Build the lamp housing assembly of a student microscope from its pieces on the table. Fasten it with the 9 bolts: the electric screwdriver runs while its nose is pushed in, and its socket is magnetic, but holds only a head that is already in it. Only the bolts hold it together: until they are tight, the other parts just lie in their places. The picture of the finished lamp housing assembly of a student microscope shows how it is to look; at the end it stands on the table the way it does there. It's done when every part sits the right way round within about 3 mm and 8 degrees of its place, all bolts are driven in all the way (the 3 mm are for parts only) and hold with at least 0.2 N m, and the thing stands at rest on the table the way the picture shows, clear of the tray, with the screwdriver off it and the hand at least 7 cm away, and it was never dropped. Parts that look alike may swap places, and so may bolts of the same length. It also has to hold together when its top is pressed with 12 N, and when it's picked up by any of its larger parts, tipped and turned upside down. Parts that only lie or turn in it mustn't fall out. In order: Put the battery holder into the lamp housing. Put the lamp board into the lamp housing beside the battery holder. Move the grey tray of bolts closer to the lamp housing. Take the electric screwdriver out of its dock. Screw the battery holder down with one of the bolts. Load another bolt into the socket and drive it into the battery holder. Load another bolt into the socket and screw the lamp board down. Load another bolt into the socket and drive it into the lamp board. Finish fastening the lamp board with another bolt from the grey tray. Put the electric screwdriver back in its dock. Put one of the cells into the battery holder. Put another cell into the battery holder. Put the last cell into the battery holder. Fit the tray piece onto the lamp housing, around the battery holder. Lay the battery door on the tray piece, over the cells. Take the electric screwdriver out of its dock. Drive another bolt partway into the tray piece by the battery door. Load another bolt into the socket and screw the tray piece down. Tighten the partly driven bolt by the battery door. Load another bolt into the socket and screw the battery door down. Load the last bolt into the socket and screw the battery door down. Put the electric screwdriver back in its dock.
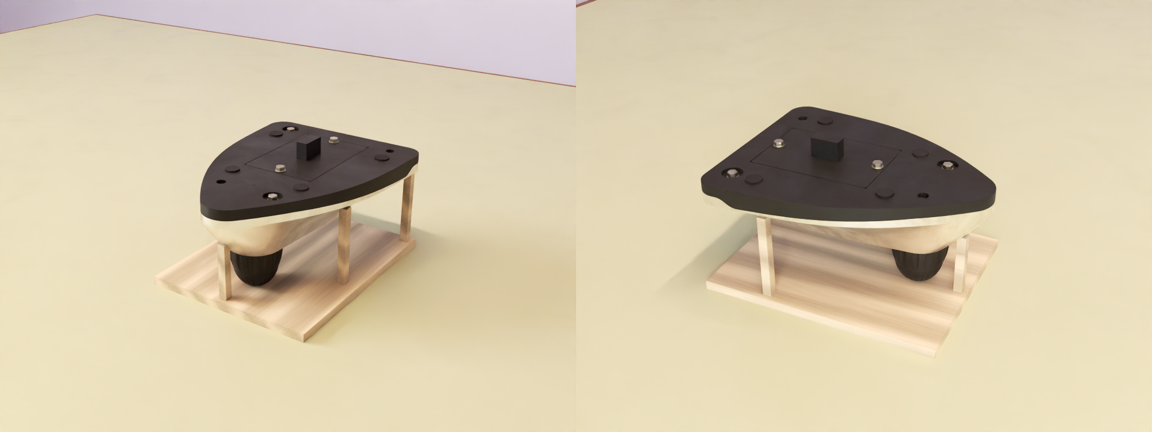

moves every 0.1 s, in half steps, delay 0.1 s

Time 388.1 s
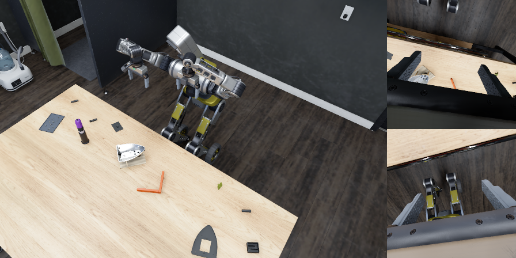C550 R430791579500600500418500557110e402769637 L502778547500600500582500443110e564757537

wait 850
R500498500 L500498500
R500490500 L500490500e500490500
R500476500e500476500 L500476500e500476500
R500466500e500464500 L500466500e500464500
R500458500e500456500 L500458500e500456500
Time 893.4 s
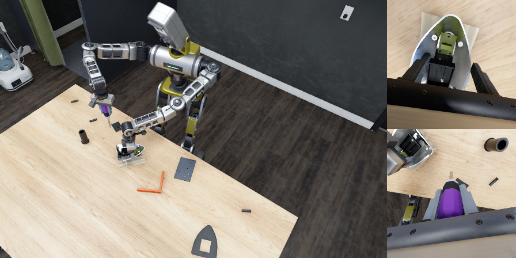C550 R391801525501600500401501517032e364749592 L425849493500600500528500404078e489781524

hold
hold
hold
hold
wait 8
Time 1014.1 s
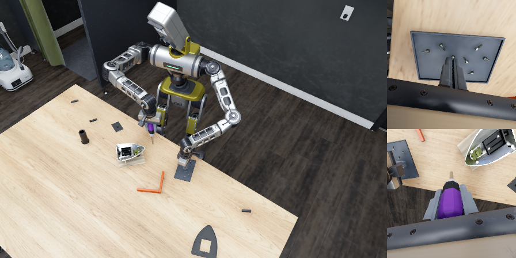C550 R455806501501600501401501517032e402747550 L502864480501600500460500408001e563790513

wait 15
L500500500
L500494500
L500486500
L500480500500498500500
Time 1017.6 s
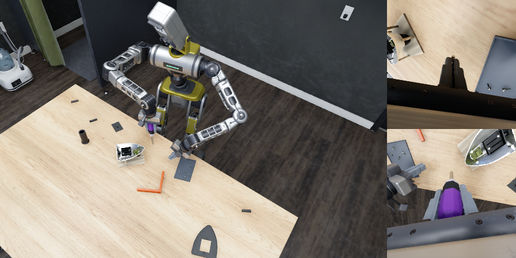C550 R455806501501600501401501517032e402747550 L479853490440580502575557468002e574797523

L467492515547446526500
L467492517549450528500
L467492517553454528500
L469490515555456526500
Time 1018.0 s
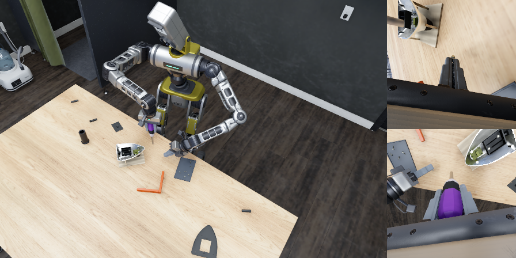C550 R455806501501600501401501517032e402747550 L471852493424565502564574522002e574803528

L469490513557458526500
L469490513559462528500
L469490515561466527500
L469490515563468525500
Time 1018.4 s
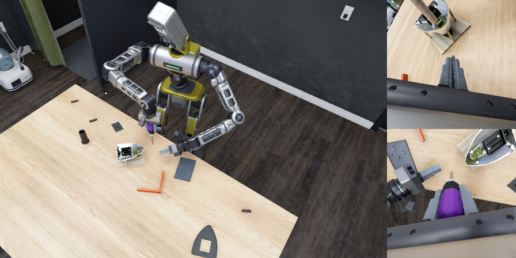C550 R455806501501600501401501517032e402747550 L464849496412547502535563569002e573809532

L471490515565472525500e485530521
L471490515565476527500
L473490513559480524500
L478492511551486520500
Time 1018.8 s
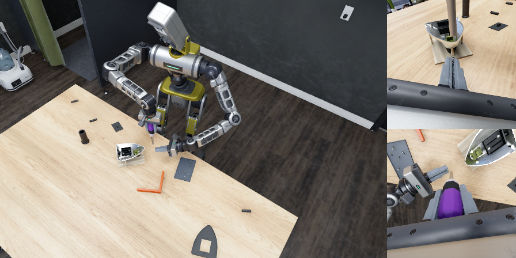C550 R455806501501600501401501517032e402747550 L457847500404527501508524597002e569816538

L484494509537492514500
L490496506522494509500
hold
L498500500502500502500
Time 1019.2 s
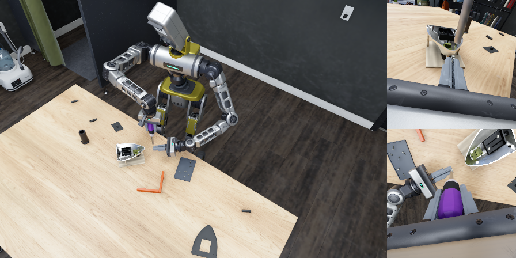C550 R455806501501600501401501517032e402747550 L454846501402518500501500600002e566820541

hold
L500500500
hold
hold
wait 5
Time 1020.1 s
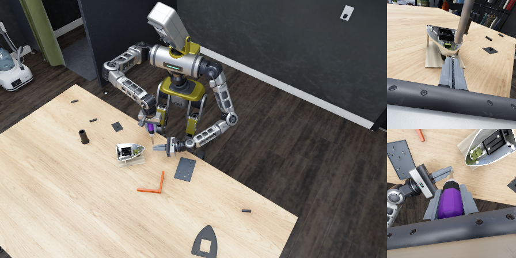C550 R455806501501600501401501517032e402747550 L454846501401517501501500600002e566821542

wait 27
R498502500
R498512500
R498522500
R498528500
R498526500
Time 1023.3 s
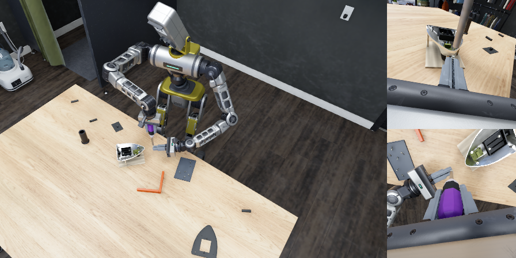C550 R454808501501600501401501517032e401749550 L454846501401517501501500600002e566821542

R500520500
R500516502
R500514502 L500496500
R500514500 L498492500500500502500
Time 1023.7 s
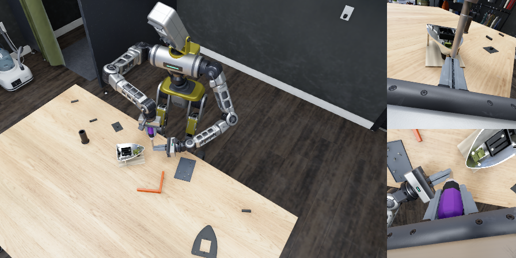C550 R454813501501600501401501517032e401752550 L454847501402518501501500600002e566821542

L498492500500500506500
L498492500501500512500
L496492500501500520500
L498494500501500522500
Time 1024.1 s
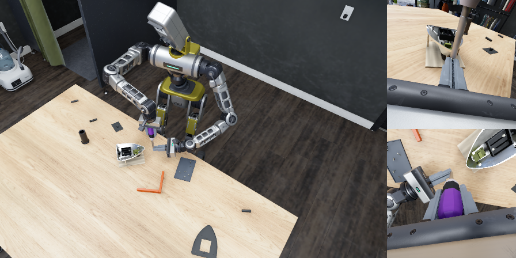C550 R454814501501600501401501517032e401752549 L454847501401514501501500600002e565822543

L498496502499500520500
L498496500499500514500
L498496500500500508500
hold
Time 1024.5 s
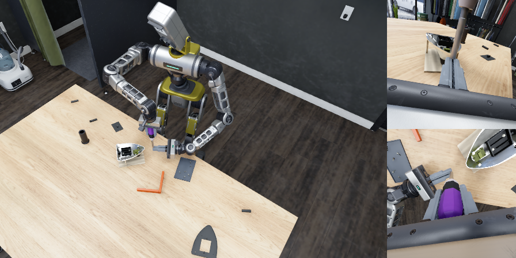C550 R454815501501600501401501517032e401752549 L454846501400501501501500600002e560827548

hold
R500502502 L500496502500500500509
R498500502
R498500500
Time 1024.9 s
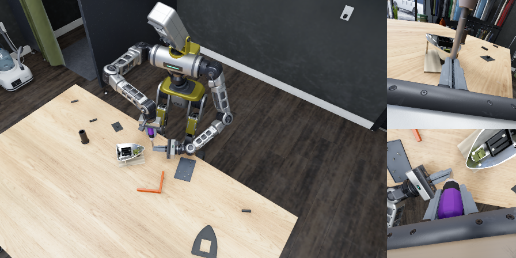C550 R454814501501600501401501517032e401752549 L454846501400501501501500600002e559827548

hold
R500502500500502502500
hold
hold
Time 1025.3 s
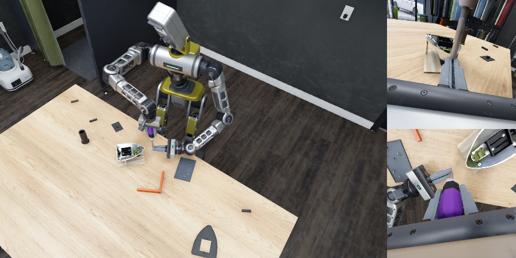C550 R454814501501600501402501518032e401752549 L454846501400501501501500600002e559827548

hold
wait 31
L500498500500500502514
L500498500500500502508
hold
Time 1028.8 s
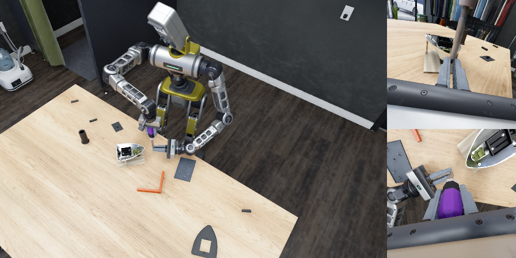C550 R454814501501600501402501518032e401752549 L454846501400501501501500600007e559827548

hold
R500498500 L502502500500500500497
hold
hold
hold
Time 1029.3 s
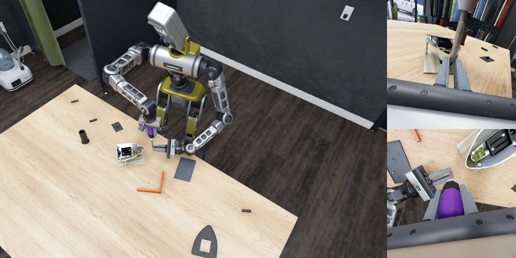C550 R454815501501600501402501518032e401752549 L454846501400500501501500600010e559827548

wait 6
R500494500
R500490500
R500484500 L504502500
R498476500 L508504500
R496466500 L514506499
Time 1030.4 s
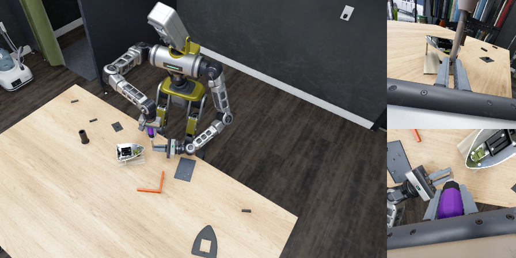C550 R454814501501600501402501518032e401752549 L454845501400500501501500600010e559827548

R484454499 L518504501500498500504
R472454499 L518498501
R452464498e473480519 L516500501500500500500
R436480497 L512500499
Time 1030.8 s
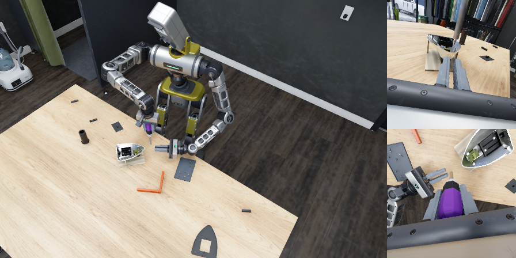C550 R451805501501600501402501518032e399748551 L457846501400500500500500600009e562827550

R432508497 L508500500
R438534499 L502498500
R456548498 L494490502500500496500
R476552499 L486480503500502492497
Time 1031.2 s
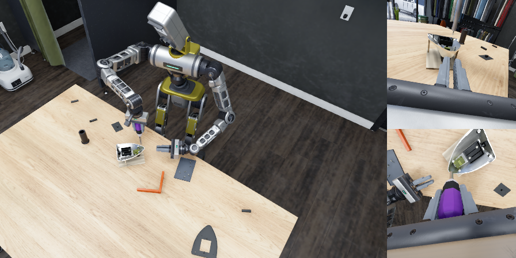C550 R437807500501600500402501518032e391749556 L459846501400500500500500600009e563826550

R492546498e496518500 L472466505499504484500
R498538500 L456456510499504474506
R500524500 L444462512499506468500e508434408
R500512500 L441474514499506466500
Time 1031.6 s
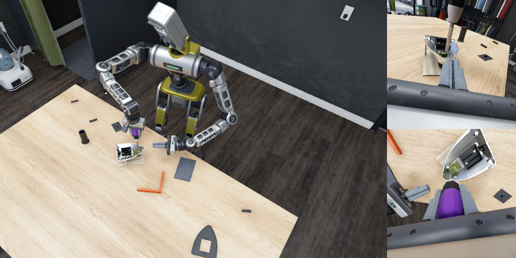C550 R433817500501600501402501518032e389754556 L453839502401512503503500600005e566820541

R500506500 L440484512499506466497
L443502514498506464500
L447520514499504466500
L464530507499502474500
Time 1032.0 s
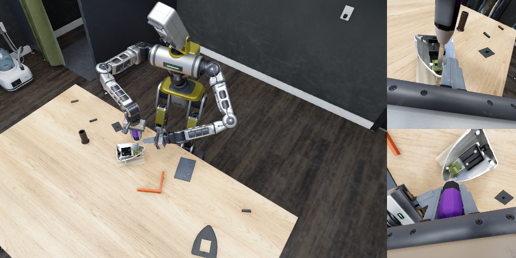C550 R433819500501600501402501518032e389755556 L441835505406534506507501600000e559803519

L480530505499502484500
L492522502
L498516502
L500510500
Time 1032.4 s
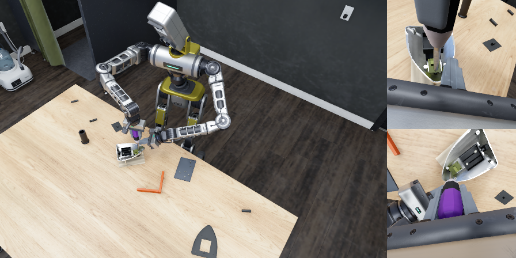C550 R433819500501600501402501518032e389755556 L434842507413549508509500600000e551799515

L500506500e498498498
hold
hold
hold
